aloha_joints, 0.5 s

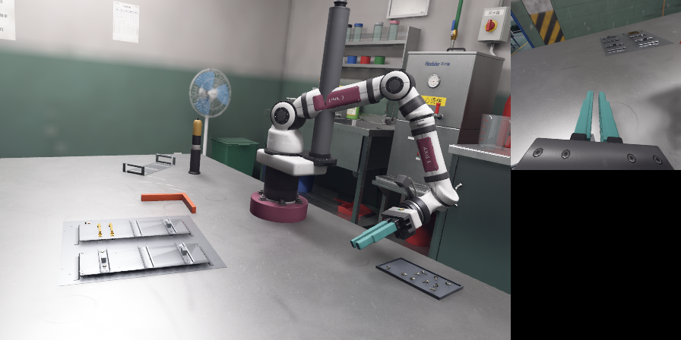R joints -114 63 92 -79 96 -34, 49 348 56, 90 -17 -41, -28 -93 -24, 10. Camera 711 862 376, -57 -79 -22, -82 56 10
[-1.983, 1.104, 1.610, -1.383, 1.678, -0.599, 0.12]

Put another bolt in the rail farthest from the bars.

[-2.193, 1.313, 1.308, -1.521, 1.876, -1.006, 0.12]
